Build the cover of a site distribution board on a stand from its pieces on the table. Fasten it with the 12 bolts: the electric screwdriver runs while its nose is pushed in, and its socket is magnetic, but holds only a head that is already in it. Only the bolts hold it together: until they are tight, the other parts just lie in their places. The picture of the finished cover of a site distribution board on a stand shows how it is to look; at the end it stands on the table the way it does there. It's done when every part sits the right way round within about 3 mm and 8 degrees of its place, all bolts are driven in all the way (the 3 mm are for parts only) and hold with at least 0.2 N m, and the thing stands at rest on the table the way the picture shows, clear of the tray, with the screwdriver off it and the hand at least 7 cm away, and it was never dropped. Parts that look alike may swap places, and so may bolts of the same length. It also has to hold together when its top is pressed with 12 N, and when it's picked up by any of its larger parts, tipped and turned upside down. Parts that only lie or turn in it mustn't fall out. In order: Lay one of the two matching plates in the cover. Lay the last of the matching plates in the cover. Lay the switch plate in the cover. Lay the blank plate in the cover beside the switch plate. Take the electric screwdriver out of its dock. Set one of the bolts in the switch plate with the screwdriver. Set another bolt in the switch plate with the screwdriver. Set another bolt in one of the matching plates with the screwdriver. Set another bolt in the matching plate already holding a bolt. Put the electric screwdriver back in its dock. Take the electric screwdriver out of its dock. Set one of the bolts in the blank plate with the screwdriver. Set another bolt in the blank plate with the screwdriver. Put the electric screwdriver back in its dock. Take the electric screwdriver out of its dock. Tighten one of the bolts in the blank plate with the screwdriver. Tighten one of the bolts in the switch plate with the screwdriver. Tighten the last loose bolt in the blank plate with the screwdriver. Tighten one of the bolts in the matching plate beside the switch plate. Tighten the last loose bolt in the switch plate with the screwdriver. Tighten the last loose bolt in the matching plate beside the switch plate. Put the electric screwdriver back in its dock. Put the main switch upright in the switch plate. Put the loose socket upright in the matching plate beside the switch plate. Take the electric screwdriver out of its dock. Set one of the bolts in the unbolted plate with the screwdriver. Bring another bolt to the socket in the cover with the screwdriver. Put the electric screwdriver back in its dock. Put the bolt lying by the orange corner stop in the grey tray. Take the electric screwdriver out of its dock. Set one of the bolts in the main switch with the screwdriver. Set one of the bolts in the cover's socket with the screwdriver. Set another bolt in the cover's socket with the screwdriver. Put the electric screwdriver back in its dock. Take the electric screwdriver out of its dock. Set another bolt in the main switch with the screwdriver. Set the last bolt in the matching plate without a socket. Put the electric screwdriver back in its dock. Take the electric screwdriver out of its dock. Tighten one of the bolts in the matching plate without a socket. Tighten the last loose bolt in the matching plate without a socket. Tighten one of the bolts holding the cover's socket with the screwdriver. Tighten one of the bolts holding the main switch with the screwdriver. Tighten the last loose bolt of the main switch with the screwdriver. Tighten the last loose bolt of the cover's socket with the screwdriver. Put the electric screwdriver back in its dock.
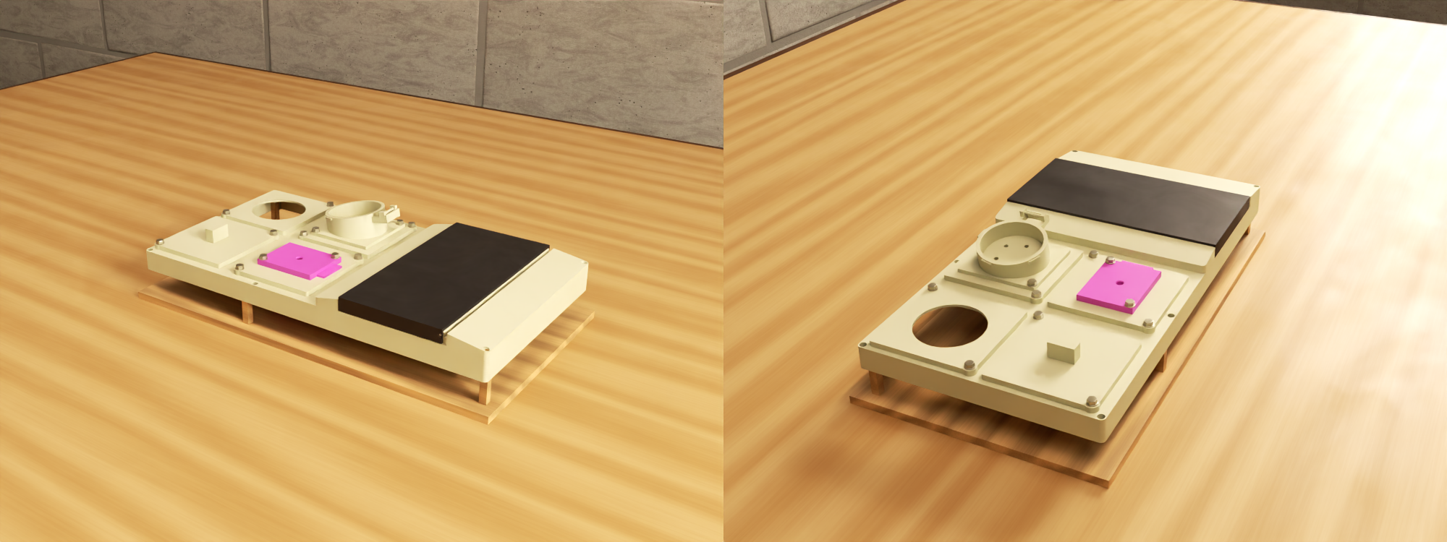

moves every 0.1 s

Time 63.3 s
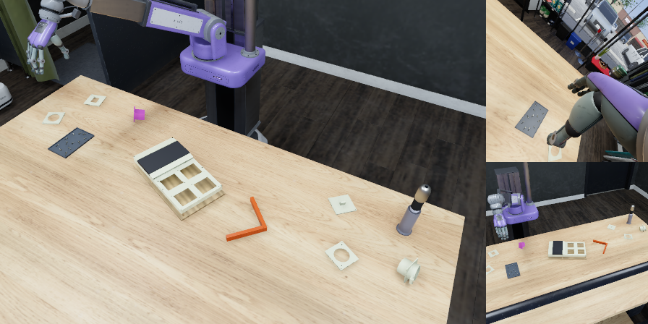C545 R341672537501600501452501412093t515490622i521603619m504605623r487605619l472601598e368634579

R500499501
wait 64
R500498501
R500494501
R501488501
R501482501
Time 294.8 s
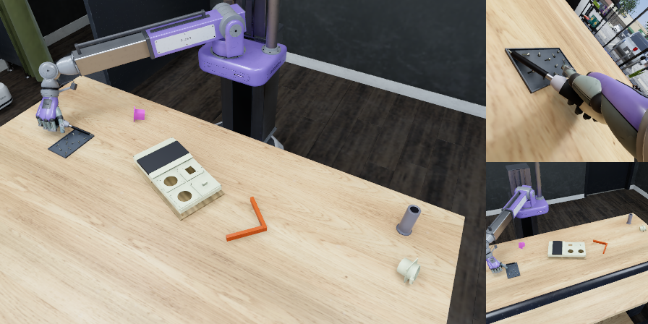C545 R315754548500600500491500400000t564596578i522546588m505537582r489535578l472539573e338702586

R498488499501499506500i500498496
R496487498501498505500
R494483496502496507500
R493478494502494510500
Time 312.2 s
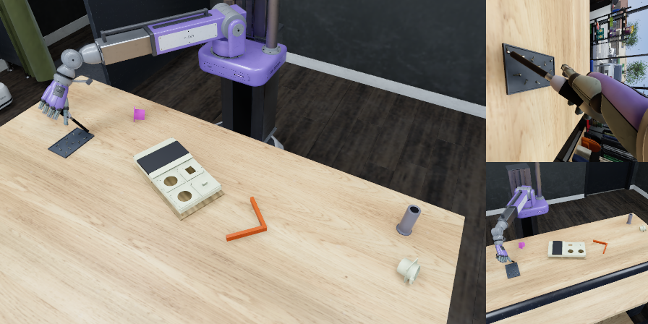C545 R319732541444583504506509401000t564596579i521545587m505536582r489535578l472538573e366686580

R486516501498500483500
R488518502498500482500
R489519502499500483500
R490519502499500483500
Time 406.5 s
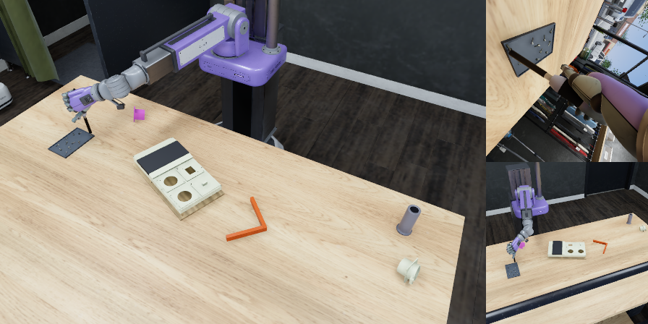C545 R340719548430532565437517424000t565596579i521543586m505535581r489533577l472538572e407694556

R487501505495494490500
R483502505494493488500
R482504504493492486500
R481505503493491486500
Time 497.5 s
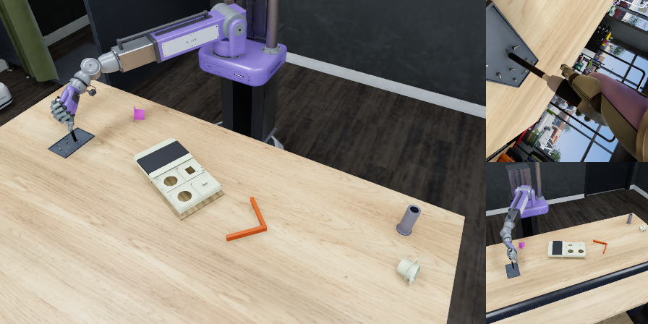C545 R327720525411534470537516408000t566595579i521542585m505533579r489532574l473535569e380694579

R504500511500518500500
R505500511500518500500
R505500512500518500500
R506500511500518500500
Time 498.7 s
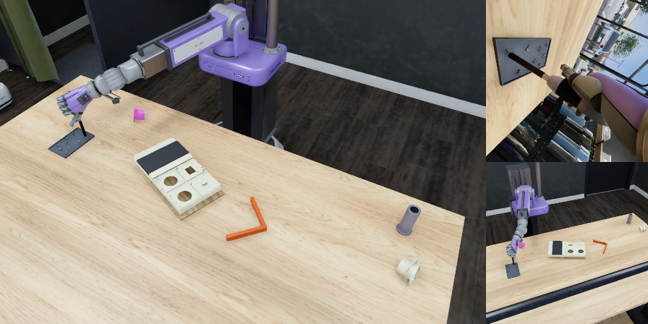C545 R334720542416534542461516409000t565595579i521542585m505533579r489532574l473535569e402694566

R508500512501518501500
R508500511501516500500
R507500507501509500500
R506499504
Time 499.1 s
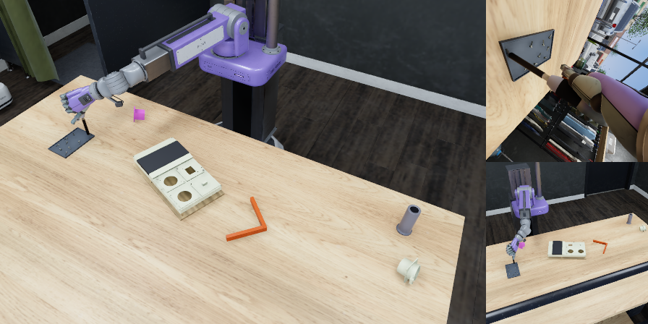C545 R337720546424534556446516417000t565595579i521542585m505533579r489532574l473535569e405694561

R506500503
R505500502
R504500501l500500498
R503500500
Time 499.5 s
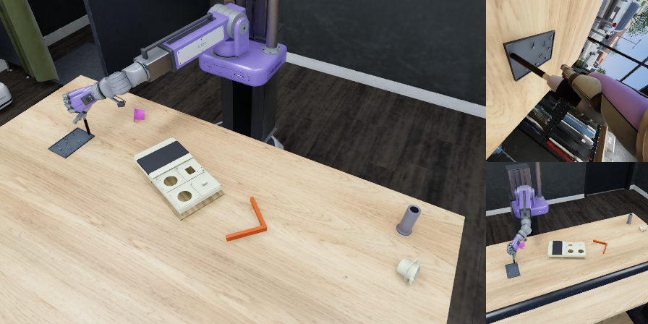C545 R339720547424533556446516418000t565596579i521542585m505533579r489532574l473535569e407694561

R502499500
R501498500
R501497501
R501496501
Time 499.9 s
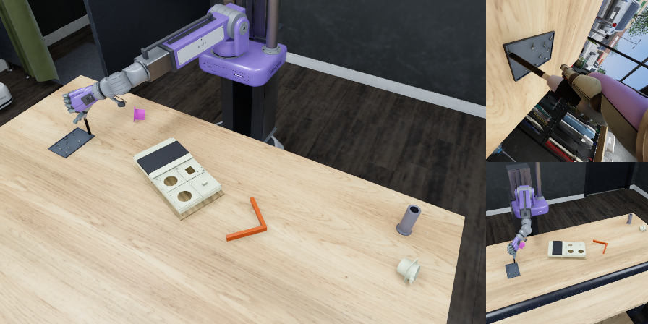C545 R339719546424533556446516418000t565596579i521542585m505533579r489532574l473535569e408694561

R501495501
R499494501500500499500
R497496501499499497500
R493499502498498494500
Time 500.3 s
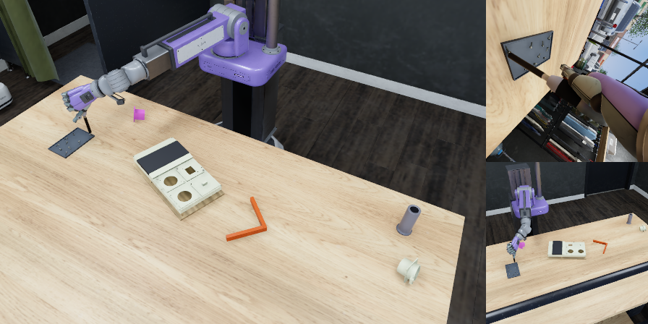C545 R339718546425536555447517417000t566595579i521542585m505533579r489532574l473535569e407692561

R488501503496496491500
R483502504495494488500
R482503504494493486500
R481505503494493485500
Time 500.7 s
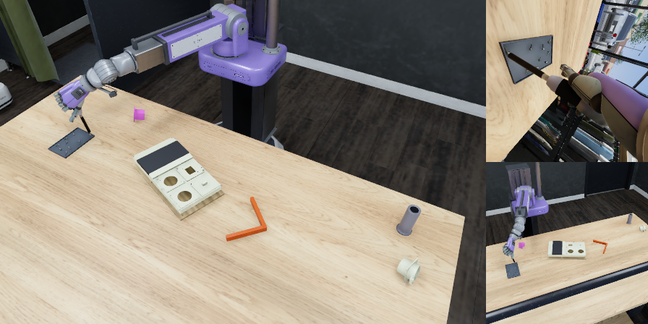C545 R332721547428552546458520412000t566595579i521542585m505533579r489532574l473535568e398687566

R482507503494493485500
R482508503494493485500
R483509502494493485500
R483511501494493485500
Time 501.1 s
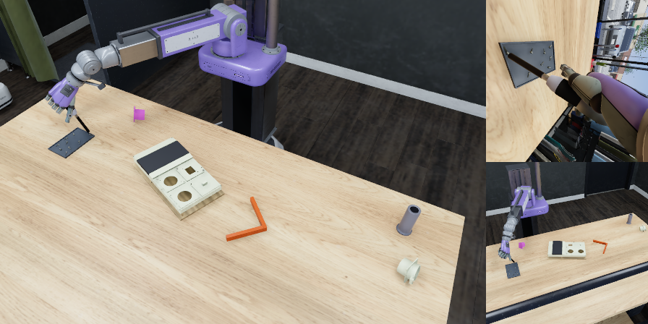C545 R324726547437570534472521406000t566595579i521542585m505533579r489532574l473535568e383684571

R484512500494493485500
R485513499494493485500
R486513498494493485500
R487514498494493485500
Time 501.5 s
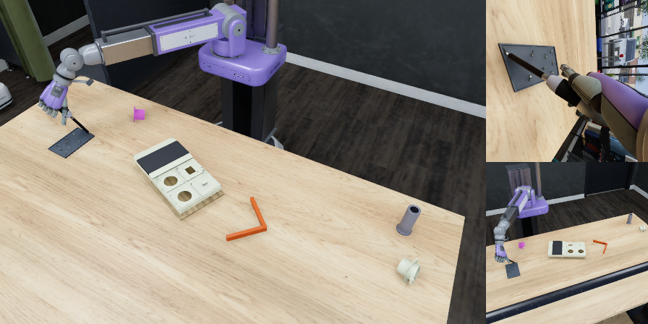C545 R318732546451584522486517403000t566595579i521542585m505533579r489532574l473535568e368684575

R488515498494493485500l500499498
R488516498494493485500
R489517497494493485500
R490517497494493485500
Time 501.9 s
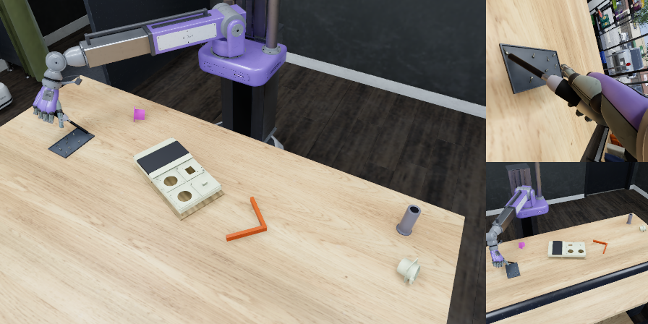C545 R314740544468594510499511401000t566595579i521542585m505533579r489532574l473535568e351688578

R491518497494493486500
R492517496495494487500
R495513497496496490500
R497508499497498494500
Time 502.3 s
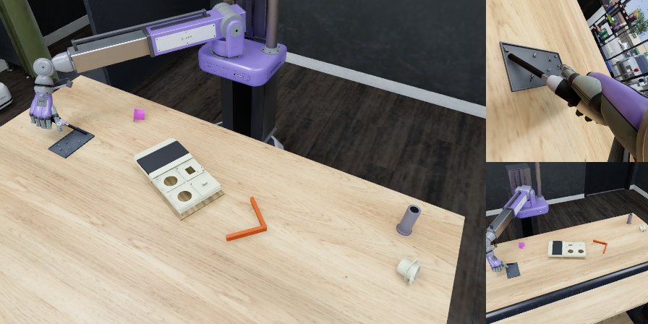C545 R311747542483599502508503400000t566595579i521542585m505533579r489532574l473535568e338695579

R500502500499499497500
hold
hold
hold
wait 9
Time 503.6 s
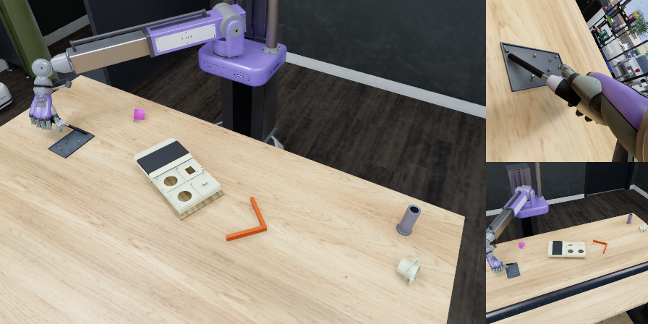C545 R311748542485599501509503400000t566595579i521542585m505533579r489532574l473535568e336696579

R502500499500500499500
R504502497500499498500
R505502497
R505502499
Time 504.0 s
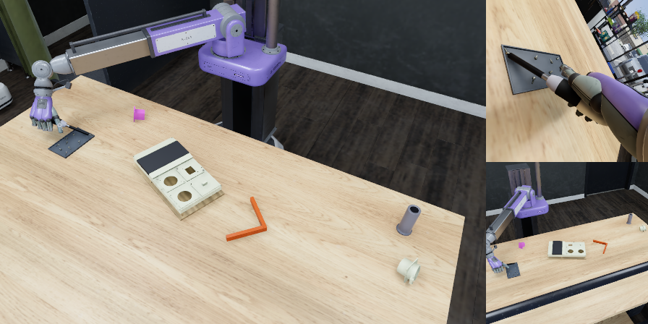C545 R313749541487599501510503401000t566595579i521542585m505533579r489532574l473535568e336697579

R504501501
R504499501
R503499500
R503500500
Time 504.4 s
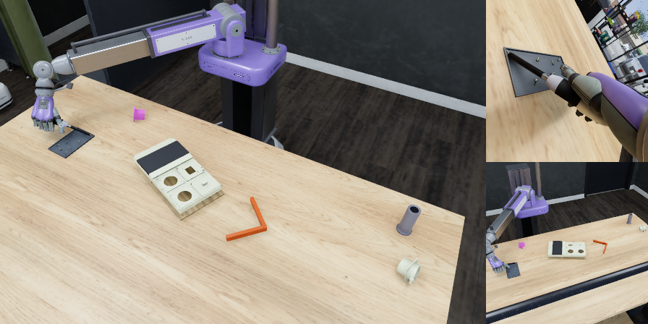C545 R314749541488599501510502400000t566595579i521542585m505533579r489532574l473535568e337697579

R503503504500503499500
R503506509499507497500
R503509512499509496500
R503511511499509495500
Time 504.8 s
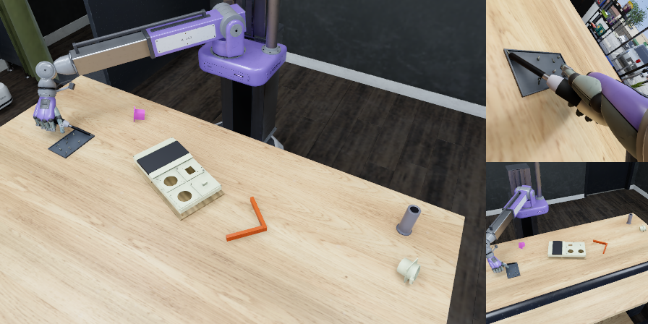C545 R315752544495600501500501400000t566596579i521542585m505533578r489532573l473535568e337699582

R503511509499508495500
R504511507499506496500m500499495
R504509504500503497500
R503507502500501498500
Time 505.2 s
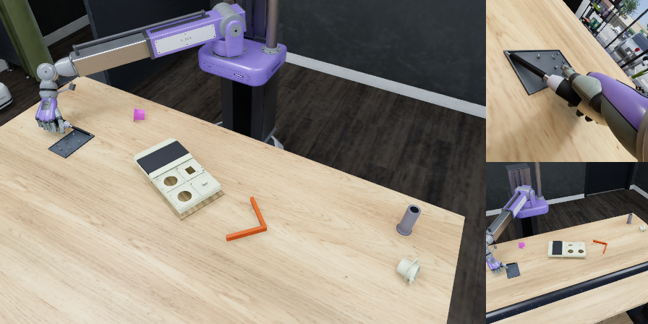C545 R316756547505600499492500400000t565596579i521542584m505533578r489531573l473535567e336703585

R503506500500500500500l500500498
R503505499500500501500
R503504499500499501500
R503503500500499501500
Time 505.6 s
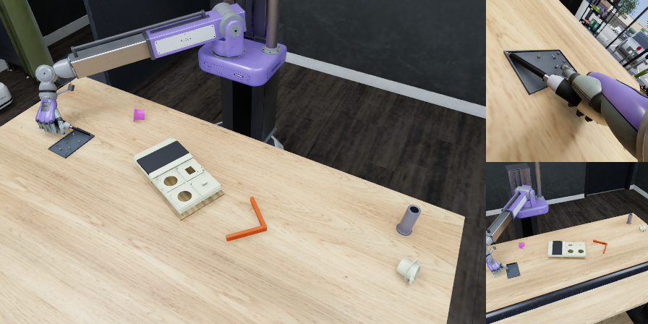C545 R316757546509600498492498400000t565596579i521542584m505533578r489532573l473535567e334705585

R503502500
R502501500501500504500
hold
Rr500499496
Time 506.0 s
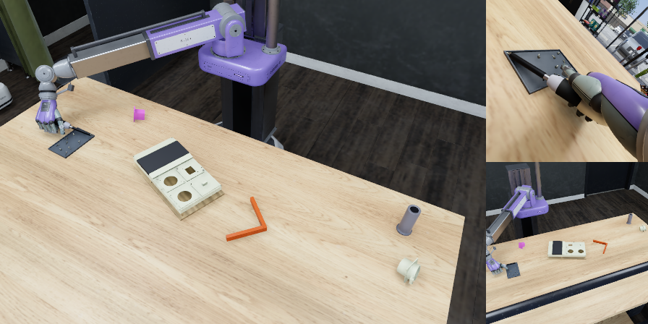C545 R316757546509600498492498400000t565596579i521542584m505533578r489531573l473535567e333705585

hold
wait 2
R502498499501500505500
R501493499
R500490499502500506500m500499495
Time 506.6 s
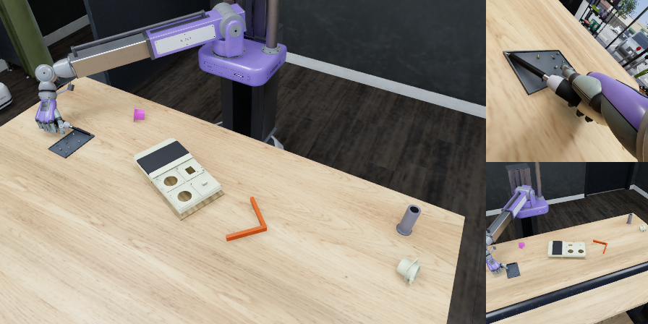C545 R315756546508600498492498400000t565596579i521542585m505533578r489531573l473535567e333704585

R500490499502500507500r500500496
R499490498502499508500l500500498
R497489497502498507500m500499495
R495484496502497508500i500498496
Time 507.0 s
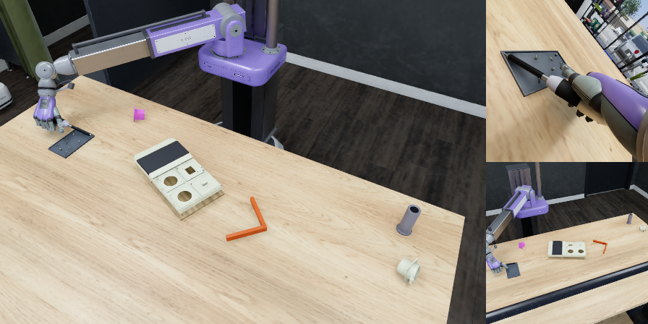C545 R314752545500600501494501400000t566595579i521542585m505532577r489531572l473535566e336700583

R493479495502495510500
R494478496502495510500m500500495l500500498
R496482497501496508500i500498495r500500496
R499488499
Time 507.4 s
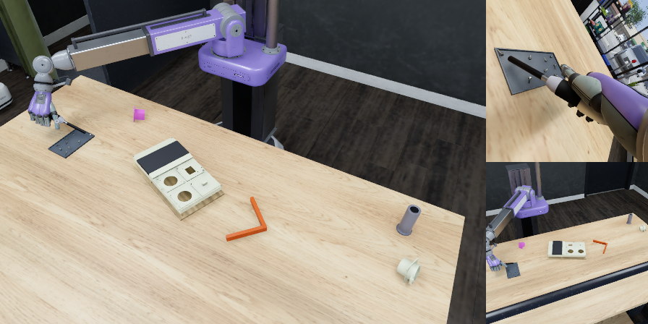C545 R311745544486599503500503400000t566595579i521541585m505532577r489531572l473535566e337693581

hold
Rl500500498
R500499500500500500500
hold
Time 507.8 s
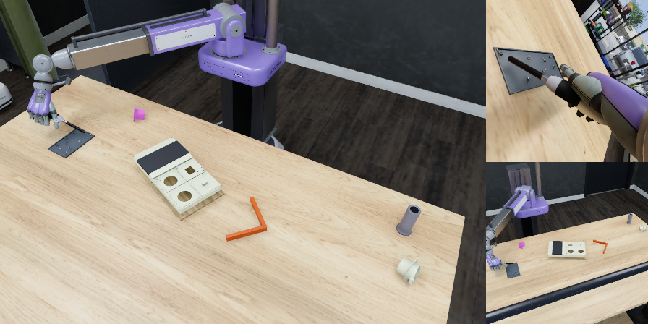C545 R311744543485599503501503400000t566595579i521541584m505532577r489531572l473534565e337692581

R501498501
hold
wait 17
R501499500
R501500499500499499500
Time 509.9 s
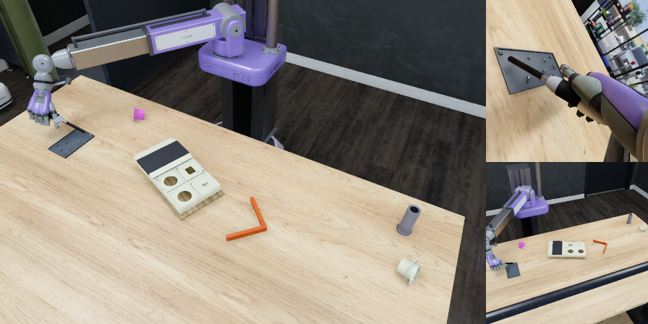C545 R311744544485599503501503400000t566595579i521541584m505532577r489531572l473534565e338692581

R502503498500497498500
R502506496499496497500
R503507496499496496500
R503506496500496497500
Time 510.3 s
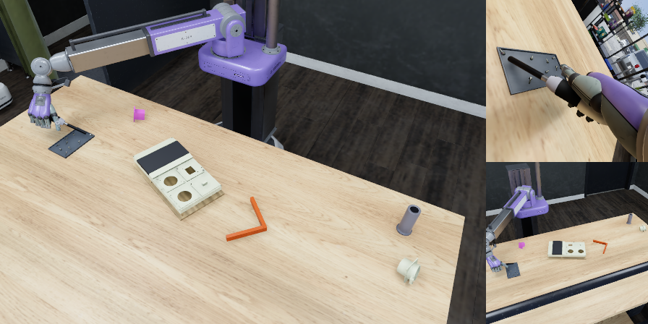C545 R312747542489599501506502400000t566595579i521541584m505532577r489531572l473534565e335695580

R502503498500497498500
R502500499
hold
hold
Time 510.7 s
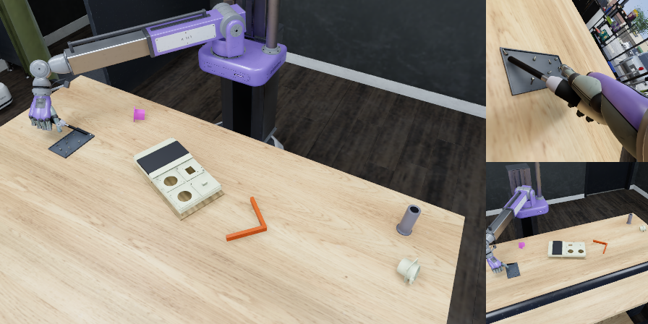C545 R312748541491600501509502400000t566595579i521541584m505532577r489531572l473534565e334696579

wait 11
R502499500
R504500500
R504501501
R504501501
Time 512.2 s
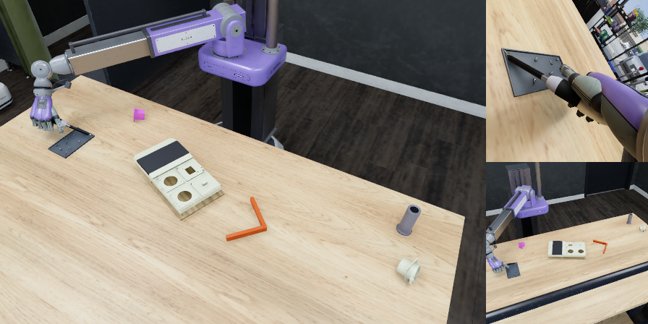C545 R313749541491600501508502400000t566595579i521541584m505532577r489531572l473534565e335697579

R503500500
R503500500
R504500500
R504501503500502500500
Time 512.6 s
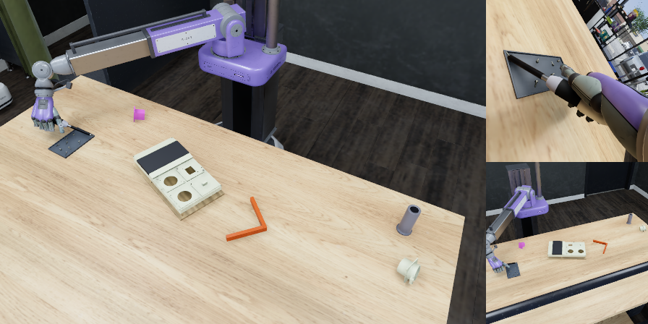C545 R315750541492600501508502400000t566595579i521541584m505532577r489531572l473534565e336697579

R503504507500506498500
R502508510499508496500
R503511511499509495500
R504511510499508495500
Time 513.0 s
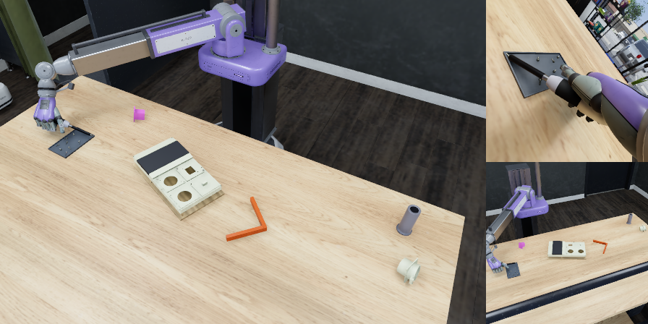C545 R315753545500600500496500400000t566595579i521541584m505532577r489531572l473534565e336700582

R505511507499506495500
R505509504499504496500
R504507502499502498500
R503505501500500499500
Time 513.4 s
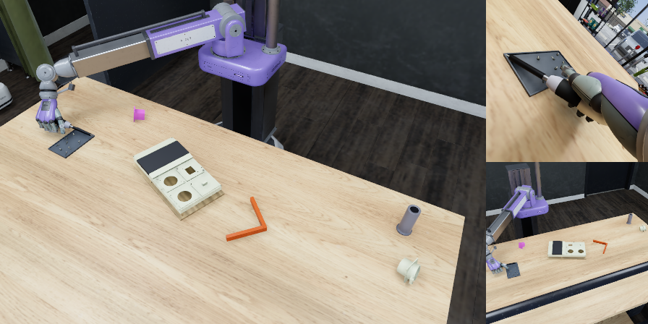C545 R316756546509600498491499400000t566595579i521541584m505532577r489531572l473534565e335704585

R503504500500499500500
R503504500500500501500
R503503500500500501500
R502502500
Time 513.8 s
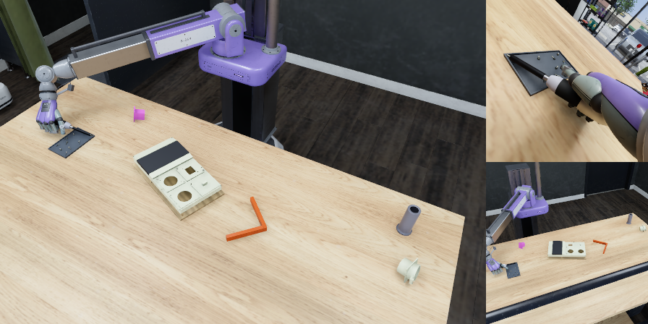C545 R317757546513599497491498400000t566595579i521541584m505532577r489531572l473534565e333706586

hold
hold
R503499500
hold
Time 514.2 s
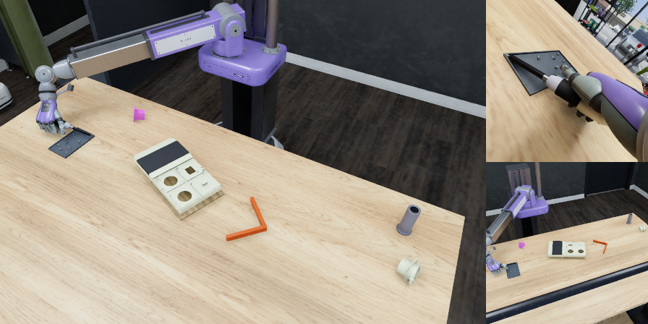C545 R317757546513599497491498400000t566595579i521541584m505532577r489531572l473534565e333706586

hold
hold
R502498500
R500494499501499504500
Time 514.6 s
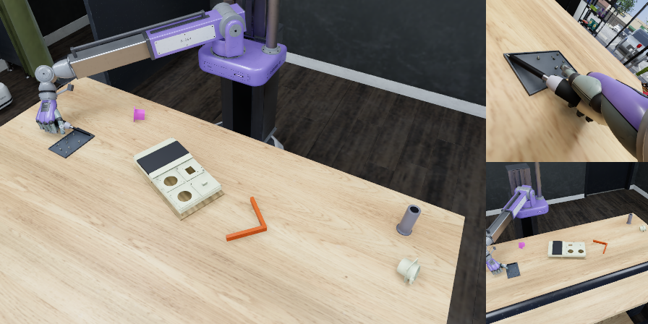C545 R316757546512599497491498400000t566595579i521541584m505532577r489531572l473534565e333706586

R499490499501499506500
R499489499502500507500
R498488499502500506500
R496488498501499505500
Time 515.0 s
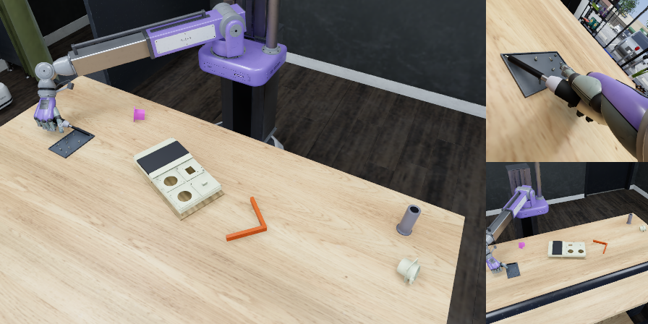C545 R315753546505600499492500400000t566595579i521541584m505532577r489531572l473534565e335702584

R495486497501497507500
R494480496502495509500
R495477495502494510500l500500498
R497481497502496508500
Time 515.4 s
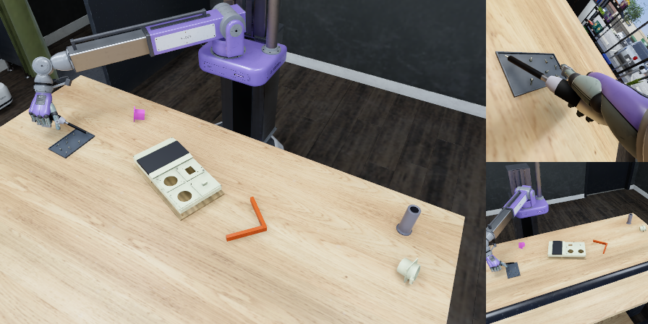C545 R312746544492600502499501400000t566595579i521541584m505532577r489531572l473534565e336695582

R498486499501498505500
hold
hold
hold
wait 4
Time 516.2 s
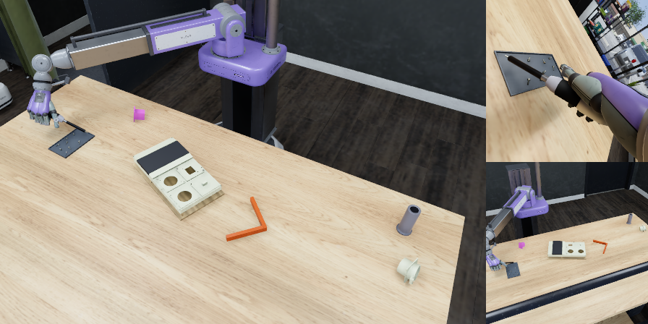C545 R311744544489599502499502400000t566595579i521541584m505532577r489531572l473534565e336692581

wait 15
R501496500
R502494500500499500500
R504489497
R507484492500498502500
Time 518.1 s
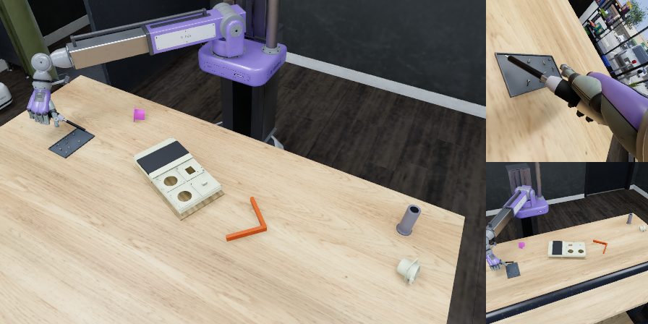C545 R312742543489599502500502400000t566595579i521541584m505532577r489531572l473534565e337691581

R512479485499496503500
R517474478498493505500
R522473472498492506500
R527473467498491507500
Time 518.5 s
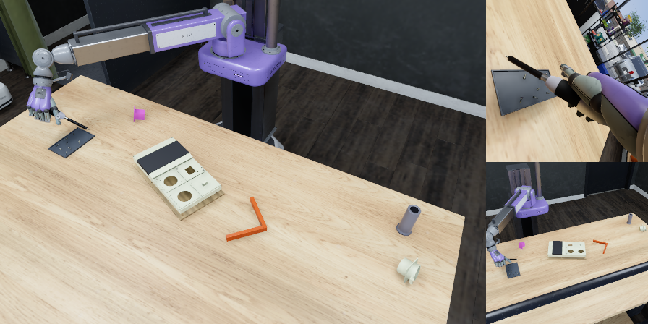C545 R318733534482598499509500400000t566595579i521541584m505532577r489531572l473534565e344683574

R531474465498490508500
R533475464497489508500
R534476464497490508500
R535478463497490508500
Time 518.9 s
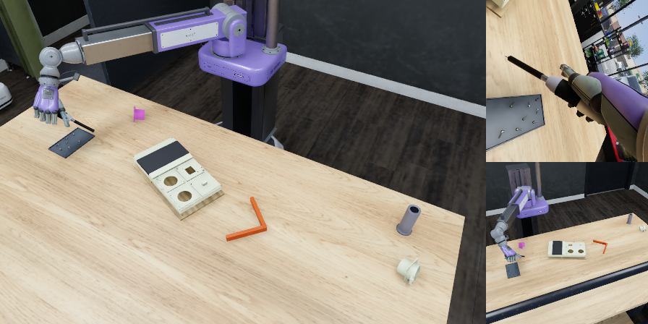C545 R331723518471595492524499403000t566595579i521541584m505532577r489531572l473534565e357676563

R537480464496489509500
R539483465496489509500
R540485467496489508500
R542487468496489508500
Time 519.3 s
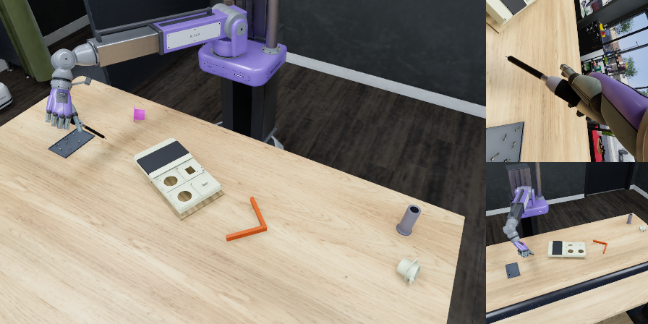C545 R347716502460590482539499408000t566595579i521541584m505532577r489531572l473534565e372672552

R542488470496490508500
R542489471496490509500
R541489473496489509500
R543489474496489508500
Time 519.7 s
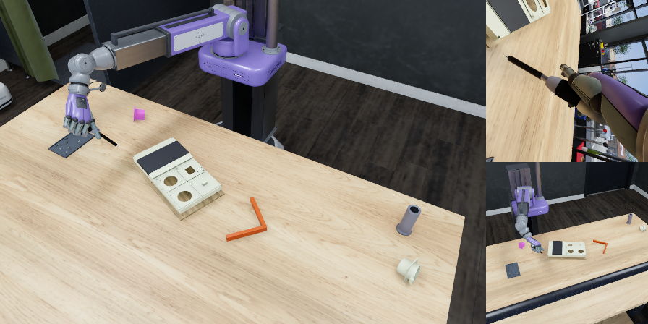C545 R364711489452582470553500415000t566595579i521541584m505532577r489531572l473534565e388671544

R544490475496490508500
R545491476495490508500
R547491478495489508500
R547492480495489508500
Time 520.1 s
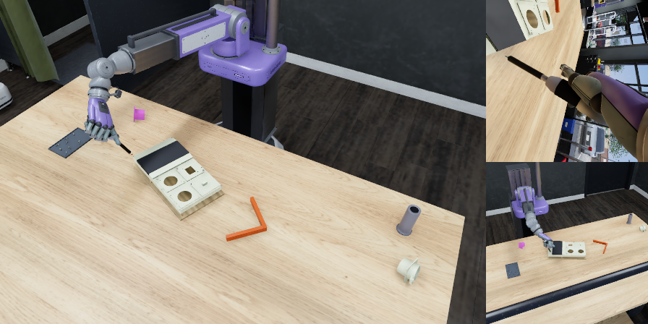C545 R383708477447574458565503424000t566595579i521541584m505532577r489531572l473534565e405670539

R548492482495490508500
R549491484495490509500
R550490487494490509500
R550491489494490508500
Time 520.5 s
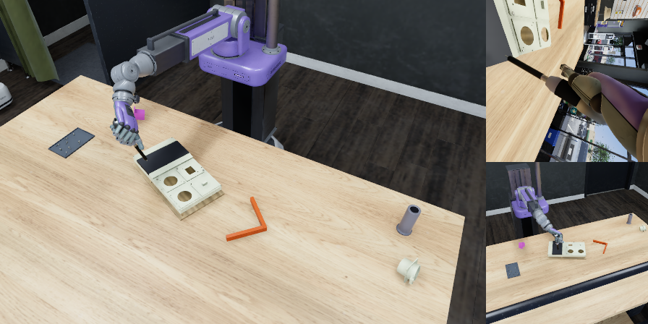C545 R404704469445562445575507434000t566595579i521541584m505532577r489531572l473534565e422671536

R551491489494490508500
R552492489494490508500l500500498
R552494490494490508500
R552497491494490508500
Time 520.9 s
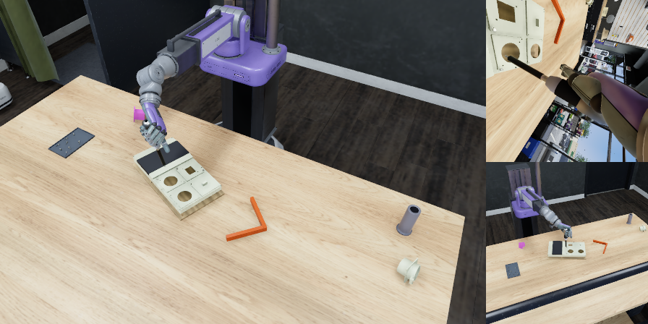C545 R427701464447550432582512444000t566595579i521541584m505532577r489531572l473534565e439673535

R547500492495492507500
R541504493496494505500
R531508494497495503500
R522510495498497502500
